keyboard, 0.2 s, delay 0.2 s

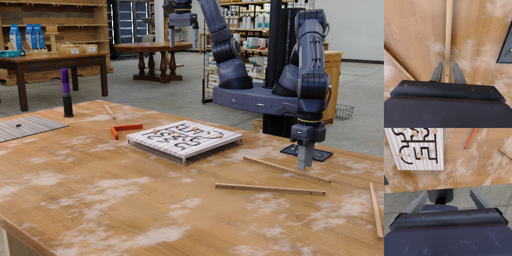R -35 88 1540, 0 100 0, -77 0 63, 110. L 325 394 1008, -1 100 0, 70 1 71, 26. Base. Camera 431, 0 27 96, 100 0 0

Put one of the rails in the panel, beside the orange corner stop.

L> f7
